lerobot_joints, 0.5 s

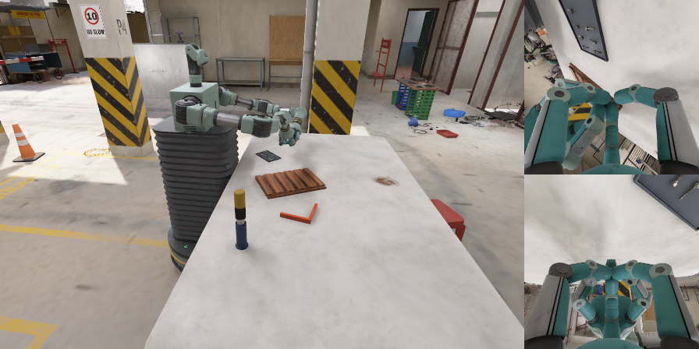R joints 83 7 -95 86 -119 57 116, 526 168 83, 18 55 -82, -70 66 29, 1, tips 0 -9 132, 7 4 132, -7 4 131. L joints 62 39 -61 69 -98 104 63, 528 170 71, -23 -72 -66, 20 62 -76, 8, tips 0 12 132, 10 -5 131, -11 -5 131. Torso joints 298. Base. Camera 585 -1430 702, -13 88 -47, 99 14 0
{"right_j1.pos": 82.6, "right_j2.pos": 6.7, "right_j3.pos": -94.7, "right_j4.pos": 86.4, "right_j5.pos": -118.8, "right_j6.pos": 57.3, "right_j7.pos": 115.6, "right_grip.pos": 0, "right_thumb_x.pos": 0.0, "right_thumb_y.pos": -8.9, "right_thumb_z.pos": 131.7, "right_index_x.pos": 7.2, "right_index_y.pos": 4.5, "right_index_z.pos": 131.8, "right_middle_x.pos": -6.5, "right_middle_y.pos": 3.9, "right_middle_z.pos": 130.6, "left_j1.pos": 62.0, "left_j2.pos": 39.2, "left_j3.pos": -61.0, "left_j4.pos": 69.2, "left_j5.pos": -97.7, "left_j6.pos": 104.0, "left_j7.pos": 62.6, "left_grip.pos": 6, "left_thumb_x.pos": 0.0, "left_thumb_y.pos": 12.4, "left_thumb_z.pos": 131.7, "left_index_x.pos": 10.5, "left_index_y.pos": -4.9, "left_index_z.pos": 130.7, "left_middle_x.pos": -10.7, "left_middle_y.pos": -5.4, "left_middle_z.pos": 131.4, "t1.pos": 297.7, "forward.pos": 0.0, "left.pos": 0.0, "turn_left.pos": 0.0}

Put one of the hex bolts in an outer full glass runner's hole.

{"right_j1.pos": 83.6, "right_j2.pos": 8.0, "right_j3.pos": -94.3, "right_j4.pos": 88.5, "right_j5.pos": -118.7, "right_j6.pos": 58.1, "right_j7.pos": 116.1, "right_grip.pos": 0, "right_thumb_x.pos": 0.0, "right_thumb_y.pos": -7.3, "right_thumb_z.pos": 130.8, "right_index_x.pos": 5.1, "right_index_y.pos": 4.5, "right_index_z.pos": 130.8, "right_middle_x.pos": -2.7, "right_middle_y.pos": 1.4, "right_middle_z.pos": 127.2, "left_j1.pos": 62.8, "left_j2.pos": 39.5, "left_j3.pos": -62.1, "left_j4.pos": 66.9, "left_j5.pos": -97.8, "left_j6.pos": 105.5, "left_j7.pos": 59.0, "left_grip.pos": 8, "left_thumb_x.pos": 0.0, "left_thumb_y.pos": 13.6, "left_thumb_z.pos": 132.2, "left_index_x.pos": 12.2, "left_index_y.pos": -6.7, "left_index_z.pos": 131.7, "left_middle_x.pos": -12.2, "left_middle_y.pos": -6.9, "left_middle_z.pos": 132.4, "t1.pos": 297.7, "forward.pos": 0.0, "left.pos": -0.1, "turn_left.pos": 0.0}
